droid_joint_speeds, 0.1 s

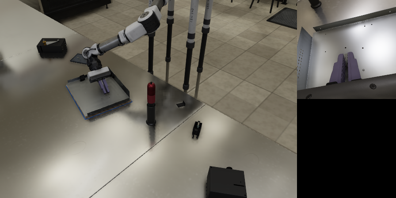R joints -25 84 118 85 134 98 -135, 827 17 32, 34 72 -61, 90 -43 0, 7. Torso joints 679. Base. Camera 1577 780 856, -64 -42 -64, -55 84 0

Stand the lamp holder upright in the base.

[0.00, 0.00, 0.00, 0.00, 0.00, 0.00, 0.00, 0.80, 0.000, 0.000, 0.000, 0.00]
